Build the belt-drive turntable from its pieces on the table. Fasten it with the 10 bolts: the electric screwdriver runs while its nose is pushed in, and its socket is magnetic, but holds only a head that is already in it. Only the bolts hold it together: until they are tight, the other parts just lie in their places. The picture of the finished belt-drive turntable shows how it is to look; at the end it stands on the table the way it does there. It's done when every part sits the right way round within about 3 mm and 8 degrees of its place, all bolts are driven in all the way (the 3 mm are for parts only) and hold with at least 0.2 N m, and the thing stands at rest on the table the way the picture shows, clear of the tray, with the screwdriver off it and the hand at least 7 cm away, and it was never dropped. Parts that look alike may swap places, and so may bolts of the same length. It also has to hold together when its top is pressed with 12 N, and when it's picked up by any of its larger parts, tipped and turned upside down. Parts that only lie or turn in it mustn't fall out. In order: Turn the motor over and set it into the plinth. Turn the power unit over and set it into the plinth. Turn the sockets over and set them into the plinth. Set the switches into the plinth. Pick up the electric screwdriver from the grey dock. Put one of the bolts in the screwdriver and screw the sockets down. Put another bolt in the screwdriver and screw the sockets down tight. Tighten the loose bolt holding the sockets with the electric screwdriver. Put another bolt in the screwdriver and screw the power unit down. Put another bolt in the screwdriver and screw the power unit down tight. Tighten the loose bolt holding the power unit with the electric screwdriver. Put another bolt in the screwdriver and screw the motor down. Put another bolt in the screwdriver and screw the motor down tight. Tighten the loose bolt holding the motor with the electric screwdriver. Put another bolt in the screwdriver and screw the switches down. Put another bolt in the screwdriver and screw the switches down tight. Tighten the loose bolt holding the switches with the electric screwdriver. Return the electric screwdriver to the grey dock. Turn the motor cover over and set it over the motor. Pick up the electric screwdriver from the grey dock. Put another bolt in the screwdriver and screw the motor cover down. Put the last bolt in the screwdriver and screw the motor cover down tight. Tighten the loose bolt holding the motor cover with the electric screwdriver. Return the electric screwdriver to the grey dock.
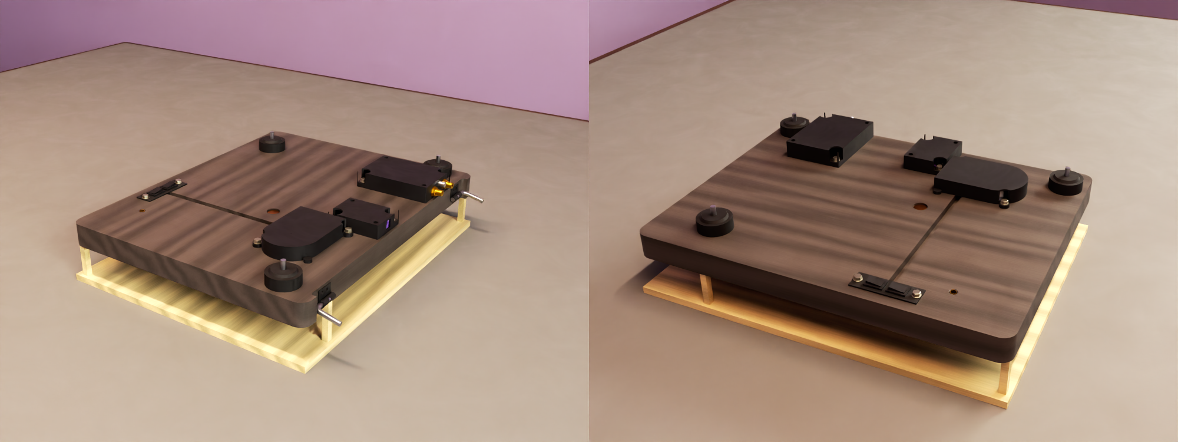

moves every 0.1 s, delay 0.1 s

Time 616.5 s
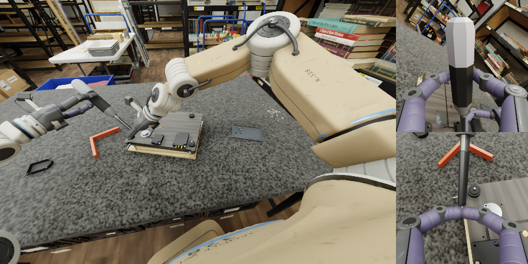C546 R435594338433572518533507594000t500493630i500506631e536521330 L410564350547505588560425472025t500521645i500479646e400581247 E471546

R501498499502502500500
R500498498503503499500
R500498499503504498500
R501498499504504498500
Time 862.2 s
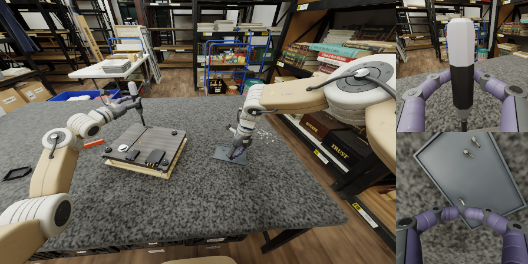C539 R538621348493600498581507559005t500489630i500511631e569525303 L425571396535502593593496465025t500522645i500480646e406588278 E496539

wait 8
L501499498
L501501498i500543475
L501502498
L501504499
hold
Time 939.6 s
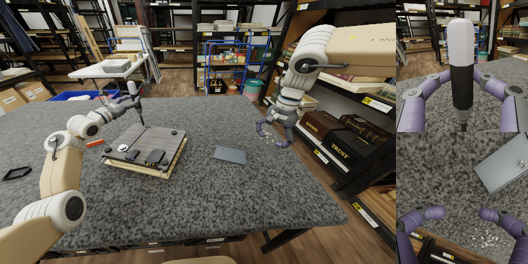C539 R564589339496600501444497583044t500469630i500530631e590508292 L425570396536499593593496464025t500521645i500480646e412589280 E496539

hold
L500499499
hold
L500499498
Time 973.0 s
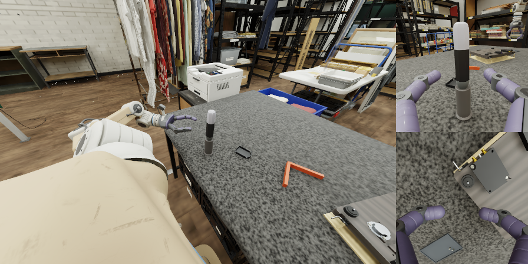C539 R625589216499600504550497587044t500469630i500530631e594508173 L491587369596493474474497403062t500540646i500461647e410572334 E560538

hold
hold
L500498498
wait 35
L500497499t500504500i500496500
L499489499
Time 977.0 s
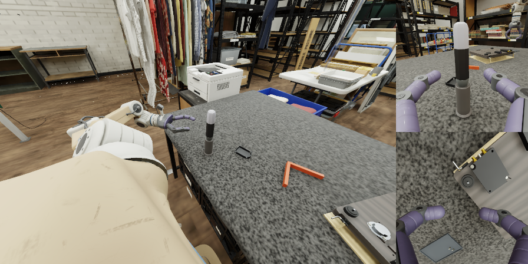C539 R625589216499600504550497587044t500469630i500530631e594508173 L489587370596493474474497404062t500540646i500461647e410570334 E560538

L499479498
L500468498e496499495
L500459498
L499455498
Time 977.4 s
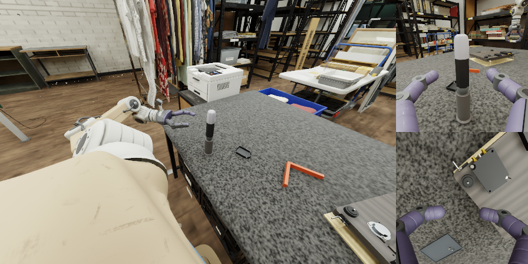C539 R625589216499600504550497587044t500469630i500530631e594508173 L489579370596493474474497404069t500543646i500458647e409570333 E560538

L500454498e498497500
L501454498
L501455497e501494505
L500455498
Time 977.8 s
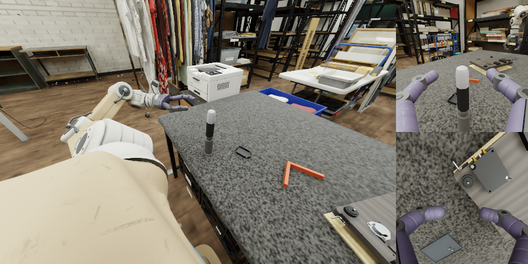C539 R625589216499600504550497587044t500469630i500530631e594508173 L489559370596493474474497404069t500544646i500457647e408569333 E560538

L500456499
L500456499
L500457499
L500464499e503487509
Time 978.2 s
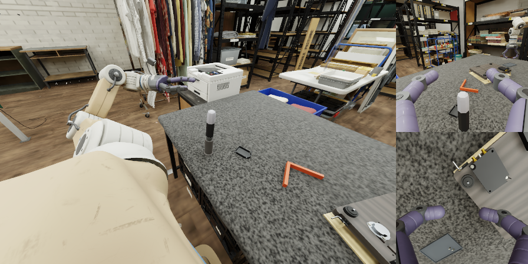C539 R625589216499600504550497587044t500469630i500530631e594508173 L490541370596493474474496404069t500544646i500457647e410565337 E560538

L500475498
L499486498
hold
hold
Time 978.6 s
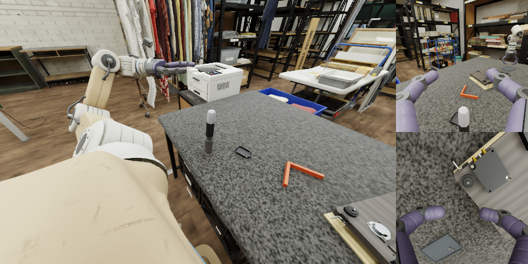C539 R625589216499600504550497587044t500469630i500530631e594508173 L490529370596493474474497404069t500544646i500457647e411560340 E560538

hold
hold
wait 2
L500497498500500499500
L500495497501501498500
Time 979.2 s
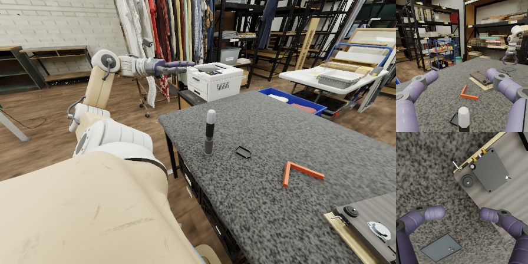C539 R625589216499600504550497587044t500469630i500530631e594508173 L490529370596492474474497404069t500544646i500457647e411561340 E560538

L500493496501502497500
L500490496501502496500
L500488495502503494500
L499485493503504493500
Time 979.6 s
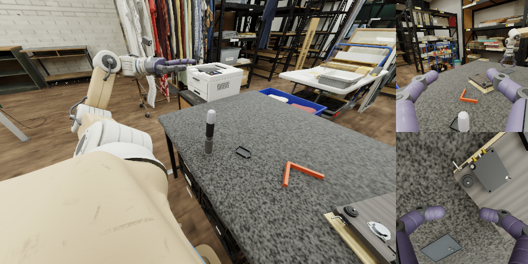C539 R625589216499600504550497587044t500469630i500530631e594508173 L490527369595489472472498404069t500544646i500457647e412562340 E560538

L498483492503505492500e509504507
L498480491503505490500
L498479490504506490500e513504509
L498479490504507490500
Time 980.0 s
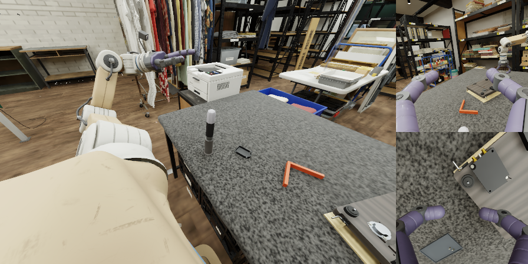C539 R625588216499600504550497587044t500469630i500530631e594508173 L489520366592480466466506406069t500544646i500457647e415563343 E560538

L501482491503507491500e516502511
L509489494501507493500
L518497497498507497500e518503512
L525504498496508500500
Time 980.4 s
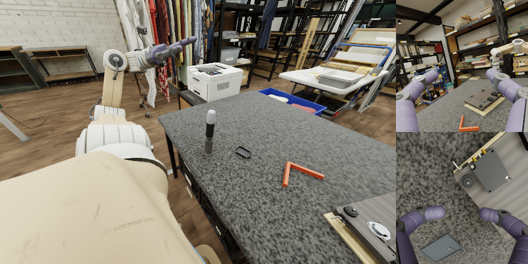C539 R625589216499600504550497587044t500469630i500530631e594508173 L490513363584470456458515410069t500544646i500457647e421565347 E560538

L529507498496508502500e520501512
L530508496497507504500e521499512
L533508493498506505500e521498512
L534510490499506506500e521497511
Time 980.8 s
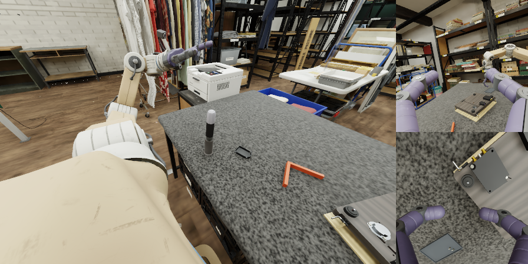C539 R625589216499600504550497587044t500469630i500530631e594508173 L503516361578468446446509416069t500544646i500457647e430565352 E560538

L535510487500507507500e522495511
L535510485501507507500e521492510
L534510483503506508500e521490510
L531510483504505508500
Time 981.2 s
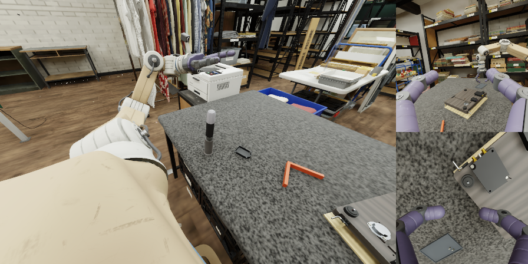C539 R625589216500600504550497587044t500469630i500530631e594508173 L518521356574476438437504423069t500544646i500457647e440563357 E560538

L529510482504505509500e518487508
L528510482505504510500
L526511483507503510500e517483507
L522512484508503510500
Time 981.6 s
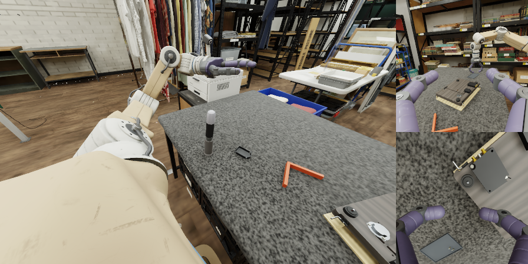C539 R625589216500600504550497587044t500469630i500530631e594508173 L531526349571490431430500428069t500544646i500457647e447558360 E560538

L519512486508502510500
L516512489508501510500e511481503
L514513491508500510500
L511513494509499509500e507481501
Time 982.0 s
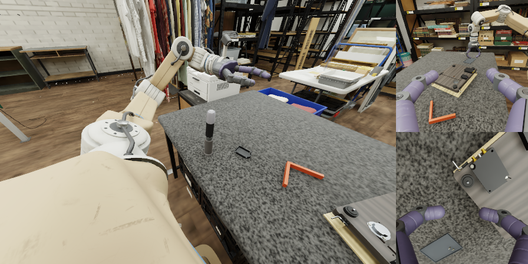C539 R625589216500600504550497587044t500469630i500530631e594508172 L540532343568509428428498431069t500544646i500457647e453549362 E560538

L508512496509499509500e504479500
L505511498509498509500
L503511501508497508500e504483500
L502510503507497508500e501482499
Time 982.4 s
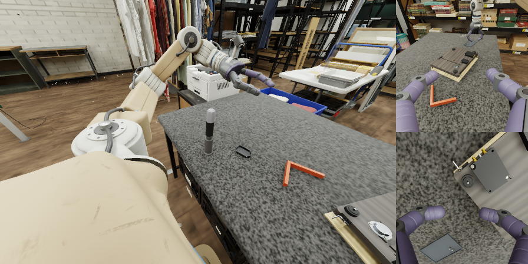C539 R625588216499600504550497587044t500469630i500530631e593507173 L544538342567527431429497430069t500544646i500457647e455540362 E560538

L500510504507497507500
L499509505507496506500e501488499
L498506505506497506500
L496506505505497505500e500488498
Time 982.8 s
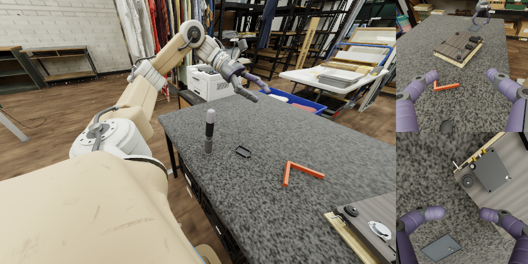C539 R625589216499600504550497587044t500469630i500530631e594508172 L544544345567541438433498426069t500544646i500457647e455536362 E560539

L497506505505497505500
L497503505504497504500e500492498
L497503504503498503500
L497501503503498502500
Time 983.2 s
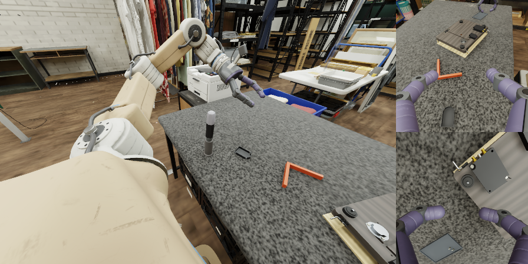C539 R625589216499600504550497587044t500469630i500530631e594508173 L543548349566549444436498423069t500544646i500457647e454532361 E560538

L498500501502499502500
hold
hold
hold
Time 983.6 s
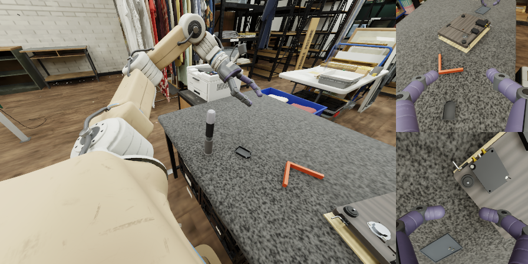C539 R625589216499600504550497587044t500469630i500530631e594508173 L542548350566552446437498422069t500544646i500457647e454530361 E560538

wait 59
L500499498501500500500t500503500i500496500
L502504498503502500500t500508500i500491500e503494499
L504510499507506500500
L507518499512510500500e517486498
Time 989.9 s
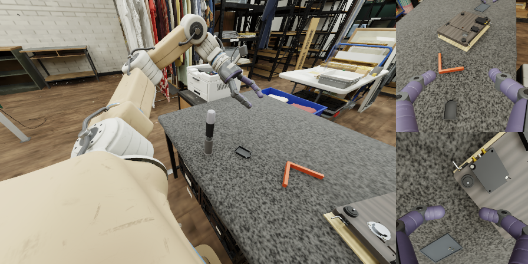C539 R625589216499600504550497587044t500469630i500530631e594508173 L543550350564554446435501424080t500549646i500452647e454529361 E560538

L511527499517514501500
L513533500521518501500e529479495
L514538501524522501500
L512539502525524501500e538482490
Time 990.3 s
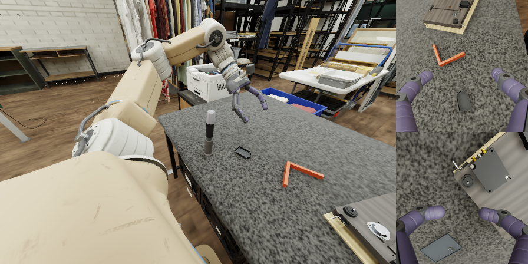C539 R625589216499600504550497587044t500469630i500530631e594508173 L548564352551569448419519445086t500551646i500449647e463523360 E560538

L511542503525526502500
L508542504525528502500
L506542505525529503500
L505542507525531504500
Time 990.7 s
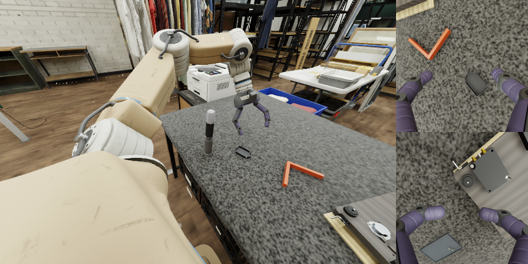C539 R625589216499600504550497587044t500469630i500530631e593508172 L552583354530587461405529491086t500551646i500449647e479516355 E560538

L504542508524532505500
L503542509523533506500e542513485
L502542510522534507500
L501536508517526506500e527518490
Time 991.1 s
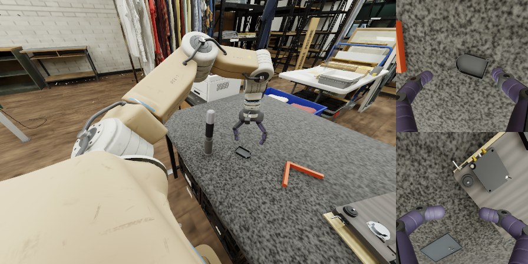C539 R625589216499600504550497587044t500469630i500530631e593508173 L554603360508598484413515547086t500551646i500449647e496518349 E560538

L500527504511516503500
L499519501506508501500
L499512499
L499505499501500500500e504509500
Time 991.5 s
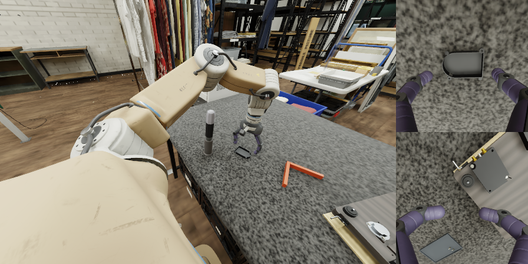C539 R625589216499600504550497587044t500469630i500530631e594508172 L554615363502600498425503566086t500551646i500449647e503524346 E560538

hold
hold
hold
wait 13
L499501499
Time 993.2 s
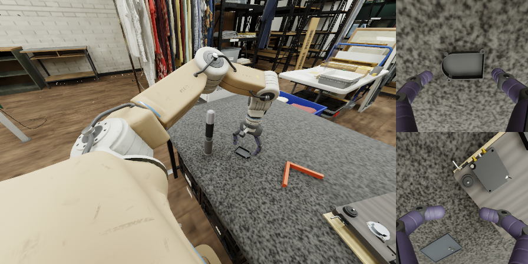C539 R625589216499600504550497587044t500469630i500530631e593508172 L554615363502600498425502566086t500551646i500449647e503526347 E560538

L499509499
L499515499500501500500
L499514499e505515500
L499510499
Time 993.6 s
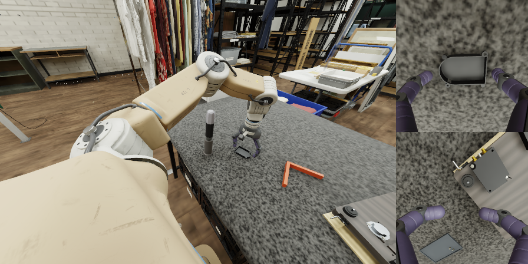C539 R625589216499600504550497587044t500469630i500530631e593508172 L554620363501600498426502567086t500551646i500449647e503528347 E560538

hold
L499500499
hold
hold
hold
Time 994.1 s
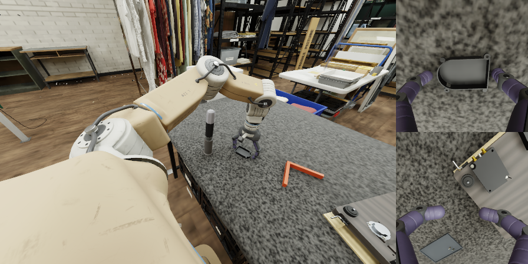C539 R625589216499600504550497587044t500469630i500530631e593508172 L554622362501600498426502567086t500551646i500449647e504531347 E560538

Lt500495500i500502500
Lt500492500i500505500
Lt500494500
Lt500498500i500505500
Li500505500
